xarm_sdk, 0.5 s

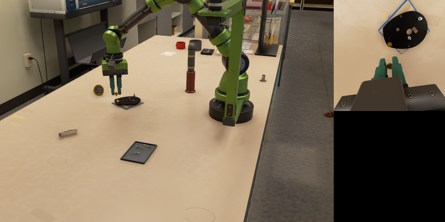R 441 103 77, 0 0 -100, -85 -53 0, 15. Camera -180 1260 576, 30 -86 -41, -94 -33 0
arm.set_servo_cartesian([440.7, 102.8, 77.4, -180.0, 0.2, -57.8])
arm.set_gripper_position(133)

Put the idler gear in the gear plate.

arm.set_servo_cartesian([457.5, 56.6, 45.1, -179.6, 0.0, -62.9])
arm.set_gripper_position(84)
